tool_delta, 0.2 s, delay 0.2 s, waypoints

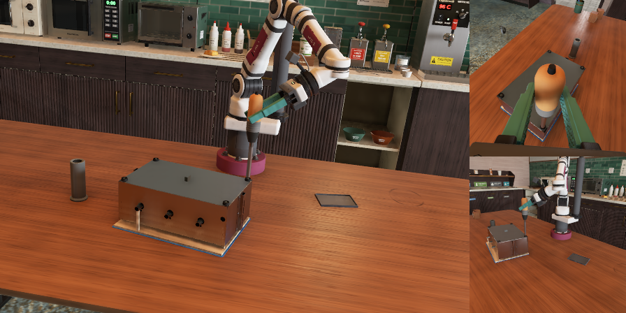R 66 302 1112, -83 54 -16, -19 0 98, 35. Camera 1355, 3 35 94, 100 -8 0

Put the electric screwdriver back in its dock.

R547521537501500500490
